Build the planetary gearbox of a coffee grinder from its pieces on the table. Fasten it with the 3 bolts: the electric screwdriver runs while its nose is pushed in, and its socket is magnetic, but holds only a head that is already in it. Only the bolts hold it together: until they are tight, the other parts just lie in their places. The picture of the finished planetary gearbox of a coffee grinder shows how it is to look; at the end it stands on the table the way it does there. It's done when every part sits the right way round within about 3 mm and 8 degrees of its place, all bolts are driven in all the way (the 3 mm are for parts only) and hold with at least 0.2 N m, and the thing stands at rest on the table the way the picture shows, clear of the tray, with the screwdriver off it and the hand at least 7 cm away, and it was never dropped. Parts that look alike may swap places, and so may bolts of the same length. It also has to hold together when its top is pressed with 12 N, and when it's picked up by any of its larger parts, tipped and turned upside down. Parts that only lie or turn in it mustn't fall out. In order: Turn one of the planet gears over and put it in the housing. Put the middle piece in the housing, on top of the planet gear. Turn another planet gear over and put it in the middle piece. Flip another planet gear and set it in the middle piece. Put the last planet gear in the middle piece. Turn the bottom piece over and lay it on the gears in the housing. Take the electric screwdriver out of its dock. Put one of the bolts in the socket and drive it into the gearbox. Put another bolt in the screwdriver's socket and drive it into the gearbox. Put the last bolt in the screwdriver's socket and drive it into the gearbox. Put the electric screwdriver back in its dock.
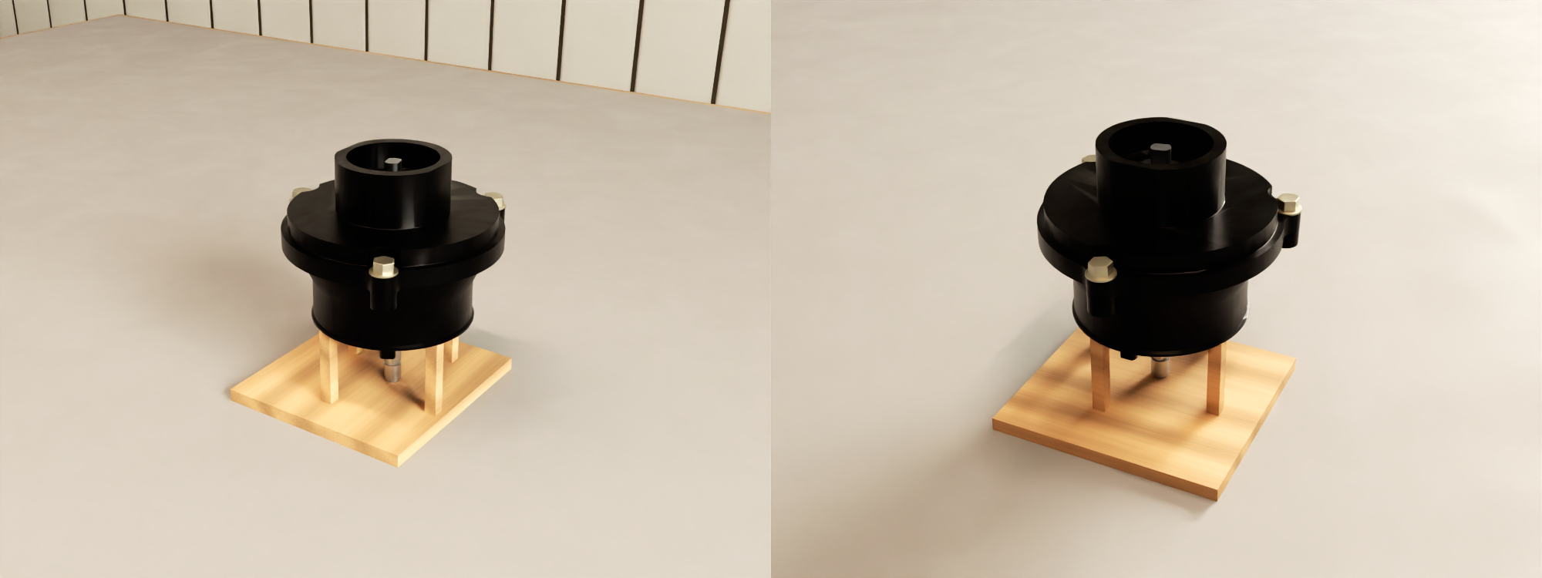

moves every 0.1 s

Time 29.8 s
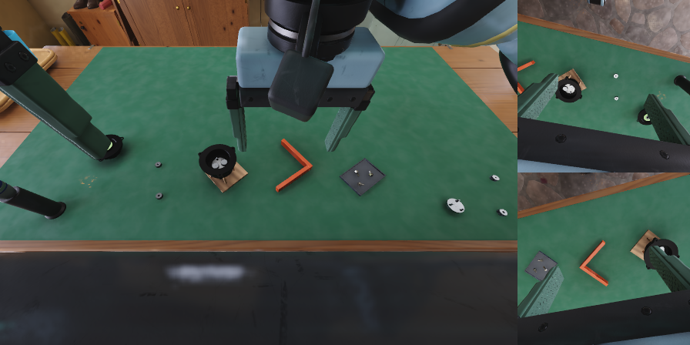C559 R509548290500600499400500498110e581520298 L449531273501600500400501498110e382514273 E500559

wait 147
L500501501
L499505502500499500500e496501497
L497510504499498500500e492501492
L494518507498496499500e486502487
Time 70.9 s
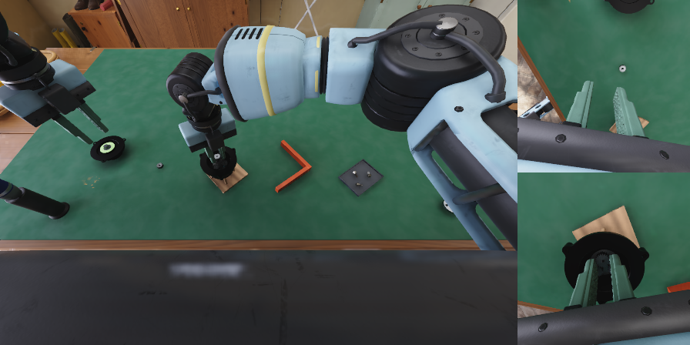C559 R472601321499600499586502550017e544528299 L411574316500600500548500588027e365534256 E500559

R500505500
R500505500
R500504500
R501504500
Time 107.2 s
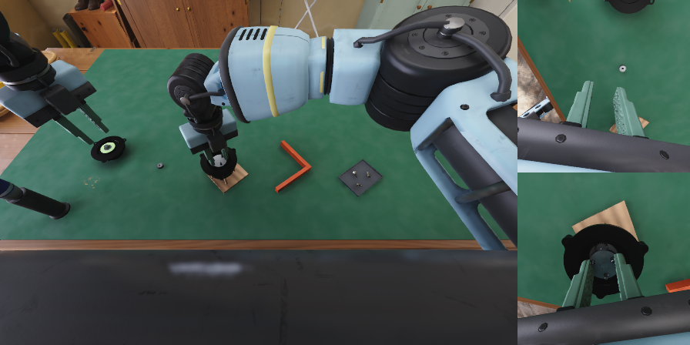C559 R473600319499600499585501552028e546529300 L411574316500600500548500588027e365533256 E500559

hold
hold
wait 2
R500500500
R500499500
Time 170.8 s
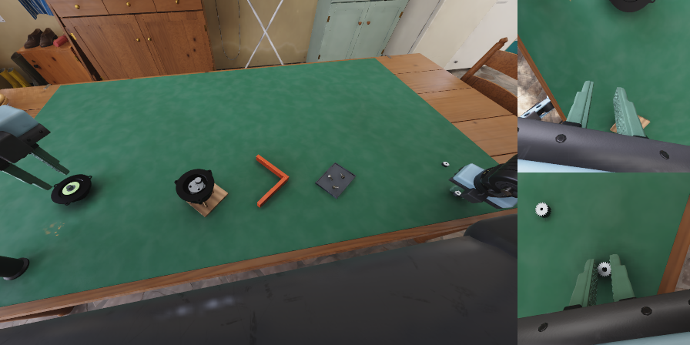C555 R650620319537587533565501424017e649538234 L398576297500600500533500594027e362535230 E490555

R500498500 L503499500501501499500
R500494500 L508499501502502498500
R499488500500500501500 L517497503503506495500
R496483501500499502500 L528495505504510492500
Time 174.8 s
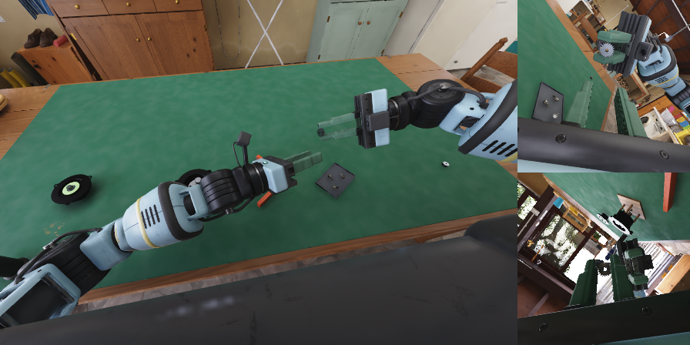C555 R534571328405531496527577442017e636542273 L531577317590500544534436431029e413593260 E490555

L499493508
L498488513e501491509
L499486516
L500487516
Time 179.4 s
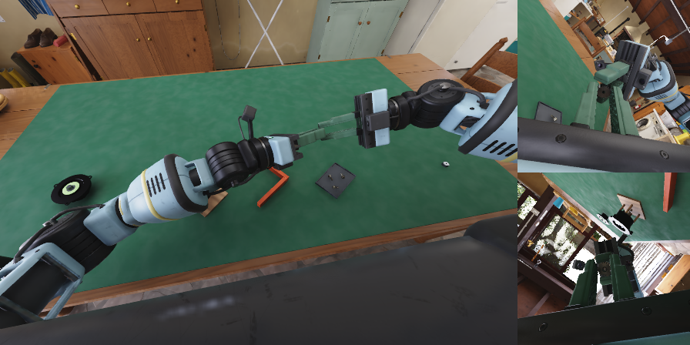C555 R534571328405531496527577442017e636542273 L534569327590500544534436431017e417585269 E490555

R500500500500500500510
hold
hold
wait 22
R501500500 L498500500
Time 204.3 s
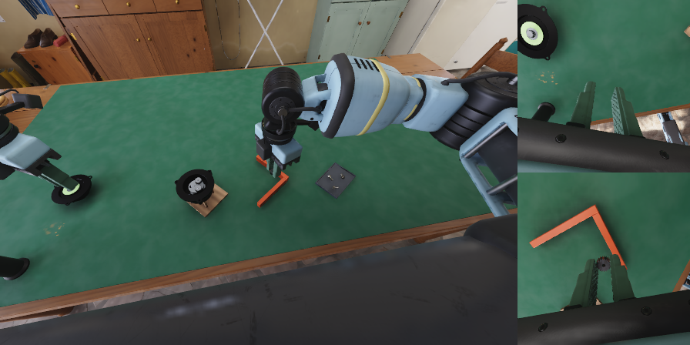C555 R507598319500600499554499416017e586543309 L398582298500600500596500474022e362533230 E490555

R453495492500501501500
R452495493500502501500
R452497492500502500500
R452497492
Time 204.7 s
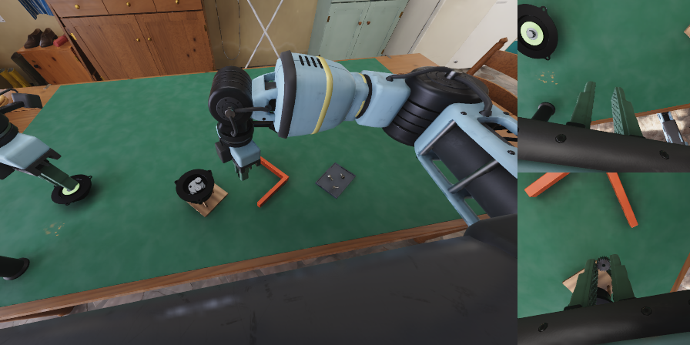C555 R486596315500600498552499415017e565542312 L398581298500600500596500474022e362533230 E490555

R453496492501501500500
R454496493
R455496493500501501500
R459496494500502501500
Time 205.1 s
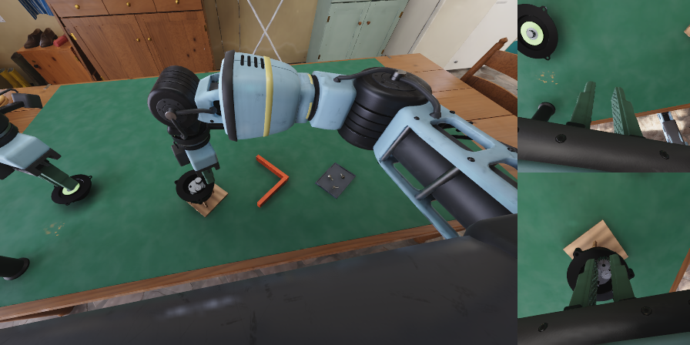C555 R468595312500600499551499414017e545542309 L398582298500600500596500474022e362533230 E490555

R466496495
R474497496
R484498498
R491499499
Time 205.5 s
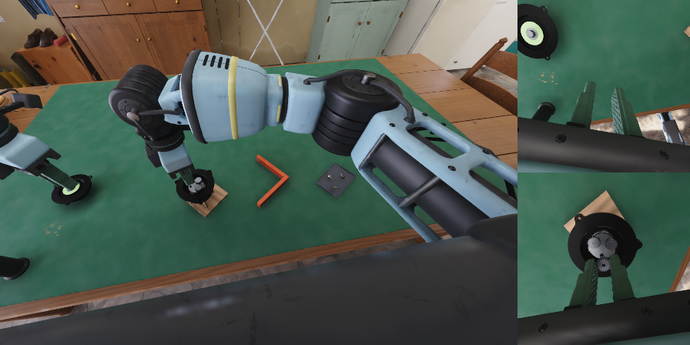C555 R456593310499600499550499413017e533541305 L398582298500600500596500474022e362533230 E490555

R494499500
R496500499
hold
R499501500
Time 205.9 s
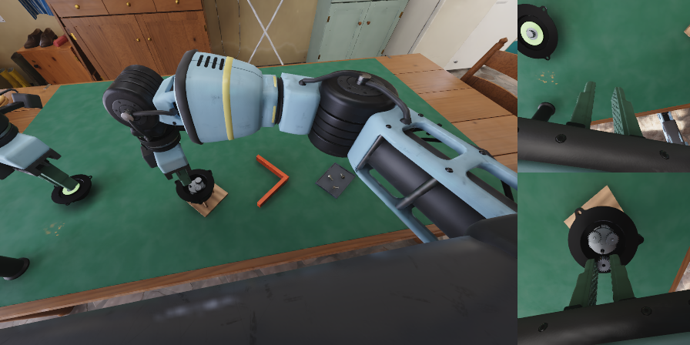C555 R455593310499600499550499414017e532541305 L398582298500600500596500474022e362533230 E490555

hold
R500500500
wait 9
R500501500
R500503500
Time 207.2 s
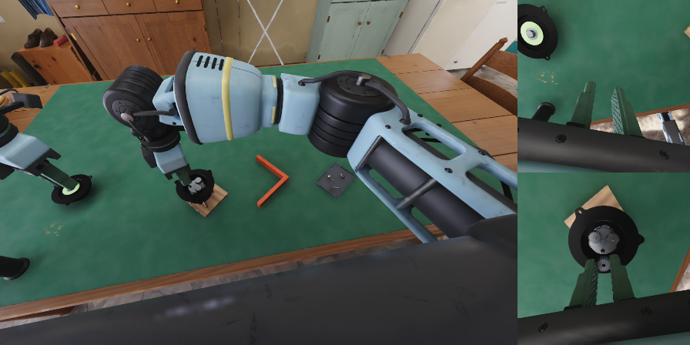C555 R455594310499600499550499414017e531541305 L398582298500600500596500474022e362533230 E490555

R501504501
R501505501
R501506500
R500506500
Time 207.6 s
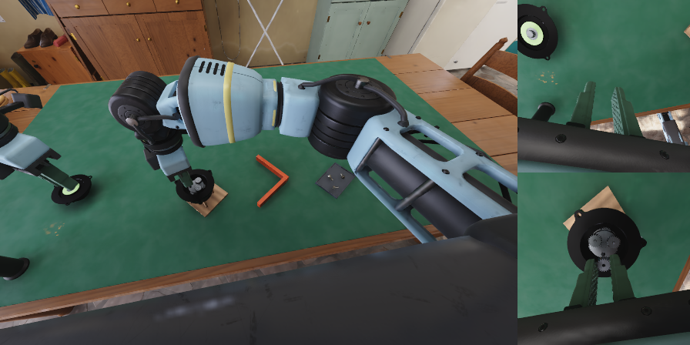C555 R455596310499600499550499413017e532542305 L398582298500600500596500474022e362533230 E490555

R500506501
R500506500
R500505500
R500505500
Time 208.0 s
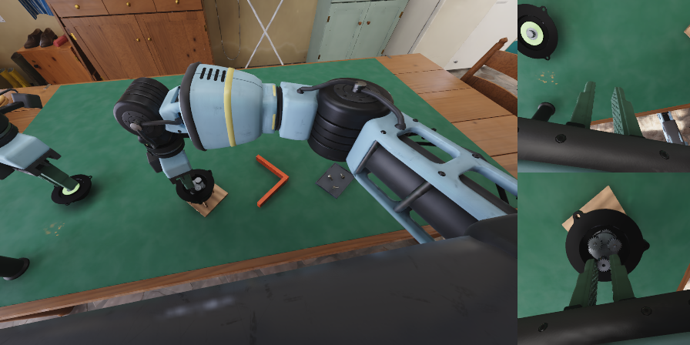C555 R455598310499600499550499413017e532543305 L398582298500600500596500474022e362533230 E490555

R500505500
R500506500
R500505500
R500503500
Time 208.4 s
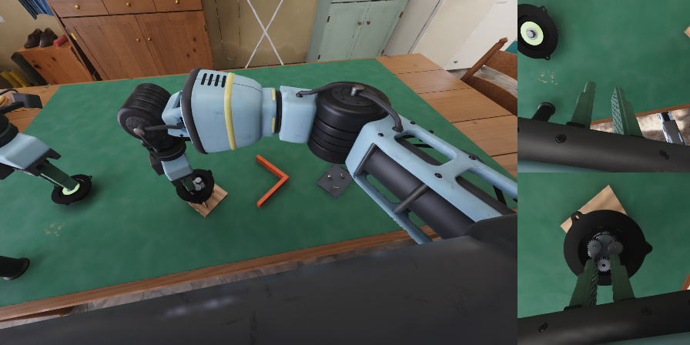C555 R455601310499600499550499413017e532544305 L398582298500600500596500474022e362533230 E490555

R500502500
hold
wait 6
R500501500500500500514
R500501500500500500505
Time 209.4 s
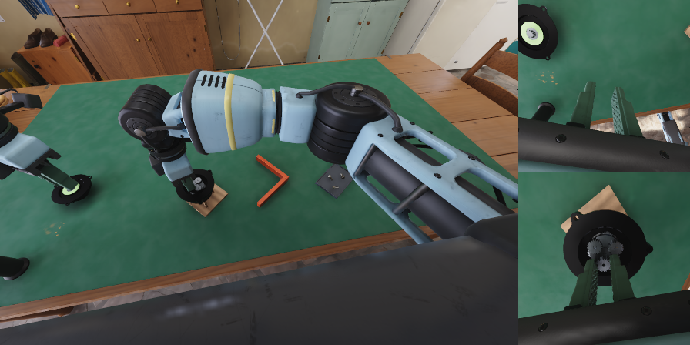C555 R455601310499600499550499414020e532545305 L398582298500600500596500474022e362533230 E490555

hold
hold
hold
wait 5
R500499501
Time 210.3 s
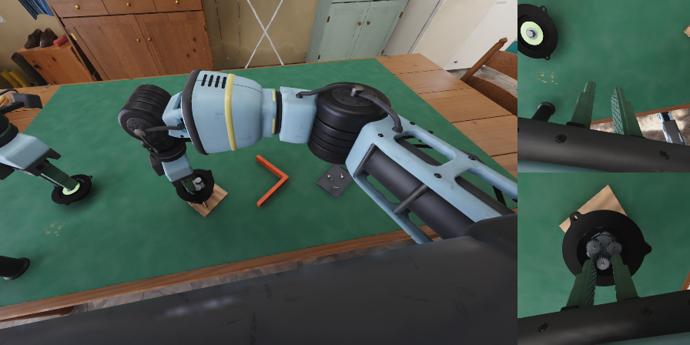C555 R455601310499600499550499414022e532545305 L398581298500600501596500474022e362533230 E490555

R499496501
R499491501
R499485499
R500483499
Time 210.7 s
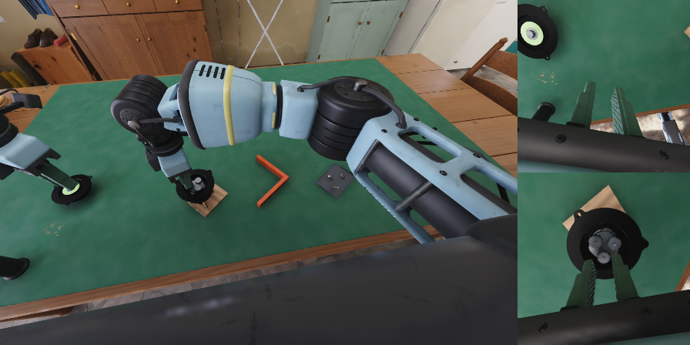C555 R455596310499600499550500413022e532543305 L398582298500600500596500474022e362533230 E490555

R500487500
R500492500
hold
hold
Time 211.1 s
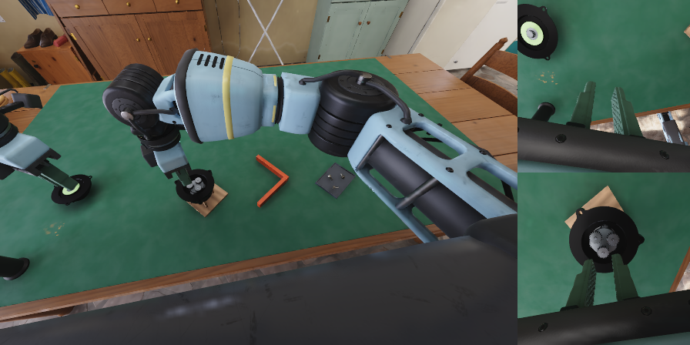C555 R455593310499600499550500414022e532541305 L398582298500600500596500474022e362533230 E490555

hold
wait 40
Le500495500
Le500490499
Le501488499
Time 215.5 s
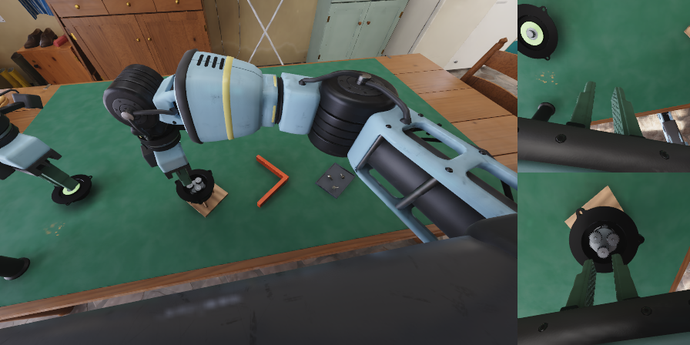C555 R455593310499600499550500413022e532541305 L398582298500600500596500474022e362532230 E490555

Le501487499
Re499501501 Le501486499
Le502487499
Re500504503 Le502488499
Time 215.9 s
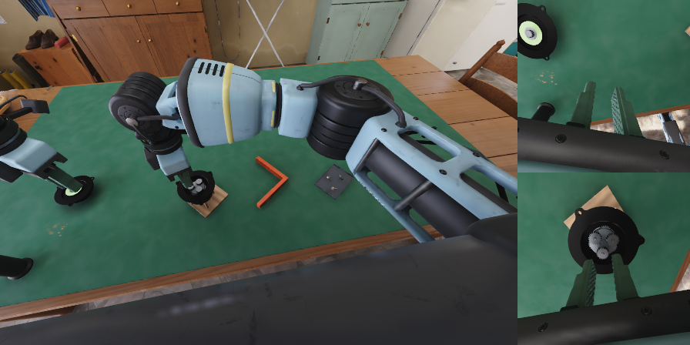C555 R455596310499600499550499414022e531543305 L398584299500600500596500474022e363528230 E490555

hold
Le501492500
hold
hold
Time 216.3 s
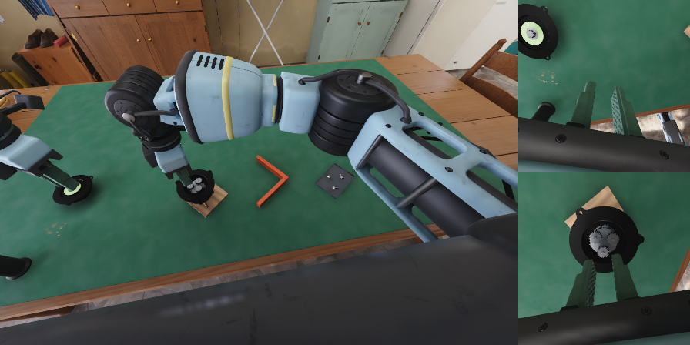C555 R455594310499600499550500413022e532540305 L398582298500600501596500474022e363523229 E490555

hold
hold
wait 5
L496502502
L492505504500501500506
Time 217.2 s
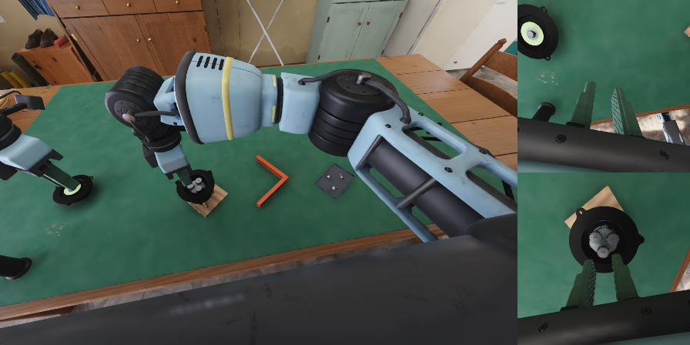C555 R455594310499600499550500414022e532540305 L398583299500600501596500474022e363523229 E490555

L484510507
L476514511500501500500
L468519515500502501500
L463522517500502501500
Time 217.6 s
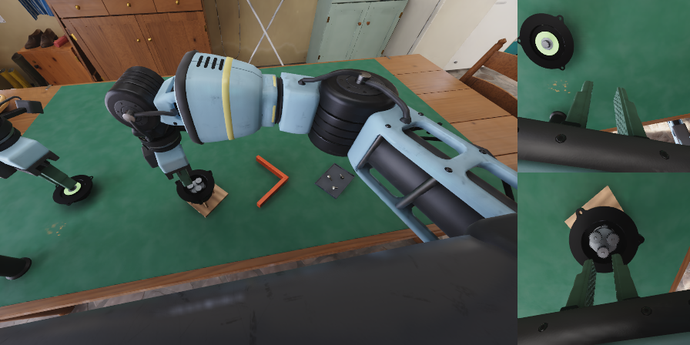C555 R455594310499600499550500413022e532540305 L387589303500600500596500471028e363526230 E490555

L461524519500502500500
L460524520501502500500
L464522518501502501500
L470518514
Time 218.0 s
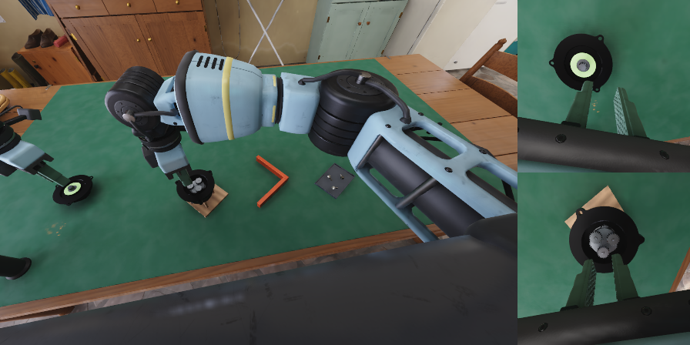C555 R455594310499600499550500413022e532540305 L371599311500600500595500469028e365530235 E490555

L478513510500501500500e504502511
L486508507
L493504504
hold
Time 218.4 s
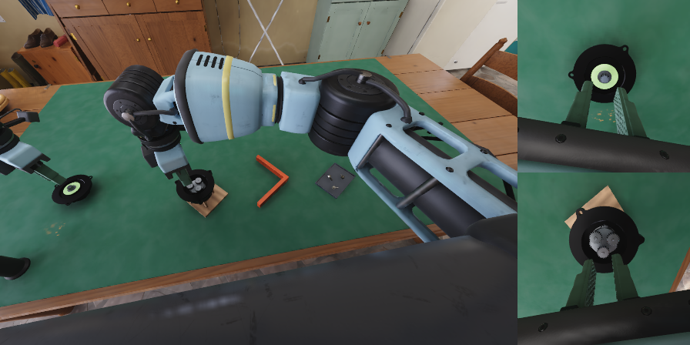C555 R455593310499600499550500414022e532540305 L364603314500600500595500468028e366531239 E490555

hold
hold
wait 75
L500502500
L500505500
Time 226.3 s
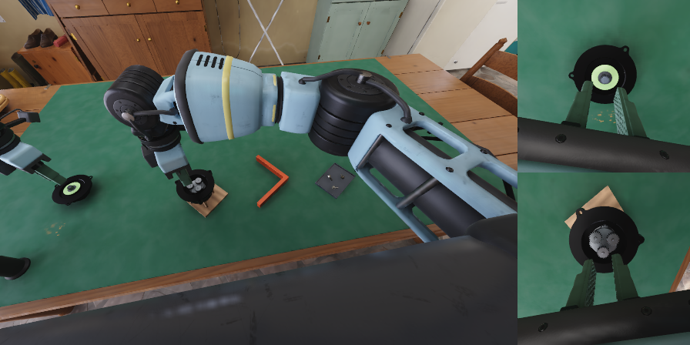C555 R455594310499600499550500414022e532540305 L364603314500600500595500468028e366531239 E490555

L500510500
L501516500
L501517500
L500514499
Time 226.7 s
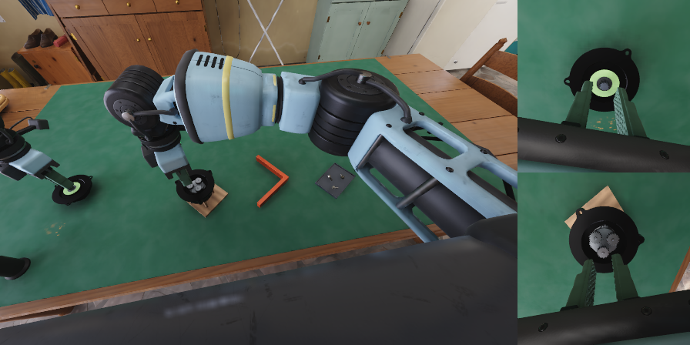C555 R455594310499600499550500413022e532540305 L364609314500600500595500468028e366533240 E490555

L500509499
L500507499
L500505500
L500503500
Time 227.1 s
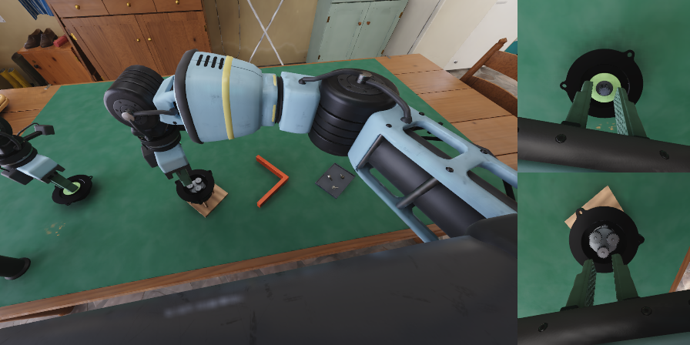C555 R455594310499600499550500414022e532540305 L364613314500600500595500468028e366535240 E490555

L500502500
hold
hold
L500500501
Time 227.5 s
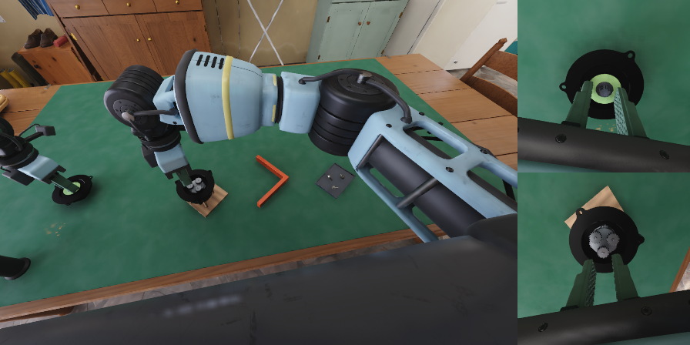C555 R455594310499600499550500414022e532540305 L364613314500600500595500468028e366535240 E490555

hold
hold
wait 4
L500500500500500500492
hold
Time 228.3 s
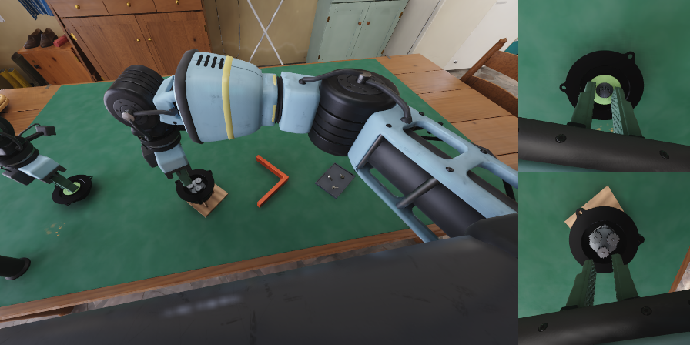C555 R455594310499600499550500414022e532540305 L364613314500600500595500468020e366535240 E490555

L500500500500500500492
hold
L499500500500500501494
hold
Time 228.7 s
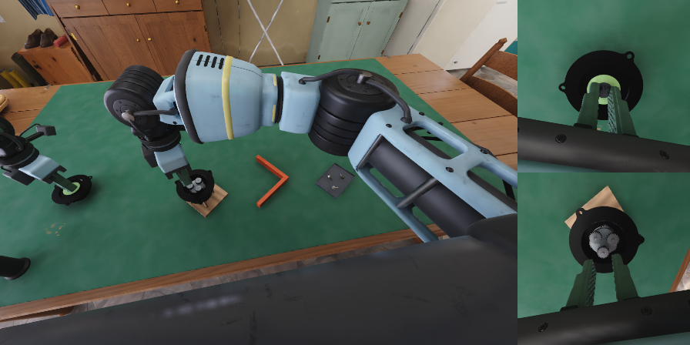C555 R455594310499600499550500414022e532540305 L364613314499600500595501468013e366535240 E490555

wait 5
L500500500
hold
hold
R501500500500499500500
R503499501500497501500 L500496500
